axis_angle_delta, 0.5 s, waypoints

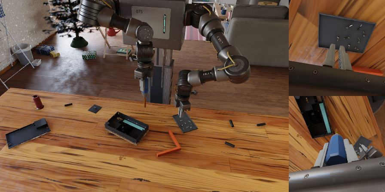R 399 41 275, 0 -1 -100, -97 26 0, 34. L 323 238 57, 0 0 -100, 85 53 0, 11. Base. Camera 1221 291 892, -75 -23 -62, -28 96 -2

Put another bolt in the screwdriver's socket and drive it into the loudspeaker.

right position: 0.0 -0.1 0.1; rotation: 0.49 0.01 0.87 0.5; gripper: 0.0
left position: 0.0 0.0 -1.2; rotation: -0.20 -0.52 -0.83 0.2
base: 0.0 0.0 0.0
